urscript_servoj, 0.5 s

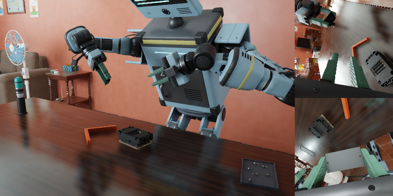R joints 129 68 -88 126 -60 67 88, 400 -183 210, -6 59 -81, -56 -69 -46, 67. L joints 87 54 -50 128 -74 50 -109, 426 72 239, 8 -90 -43, -13 42 -90, 24. Torso joints 353. Base. Camera 1237 604 414, -80 -55 -25, -57 82 -1
servoj([2.2439, 1.1844, -1.5433, 2.1918, -1.0433, 1.1686, 1.5307]) # right
rq_move(99) # right
servoj([1.5252, 0.9497, -0.8672, 2.2297, -1.2980, 0.8693, -1.9037]) # left
rq_move(200) # left
set_torso([0.353])
set_base([0.000, 0.000, 0.0000])

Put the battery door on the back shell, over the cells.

servoj([2.1389, 1.0065, -1.5889, 2.1502, -0.9062, 0.7545, 1.9874]) # right
rq_move(123) # right
servoj([1.4202, 0.9221, -0.8660, 2.2347, -1.3301, 0.7650, -2.0629]) # left
set_base([0.000, 0.000, 0.0001])
